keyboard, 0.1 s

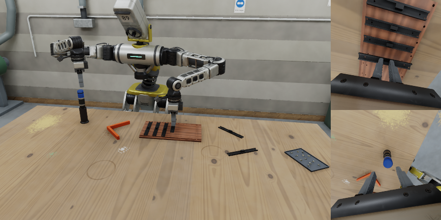R -442 391 1232, 0 100 0, -36 0 93, 56. L 46 568 1126, 0 100 0, 13 0 99, 17. Base. Camera 623, 0 40 91, 100 -1 0

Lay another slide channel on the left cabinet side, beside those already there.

R> a3 f2 w1 L> x17
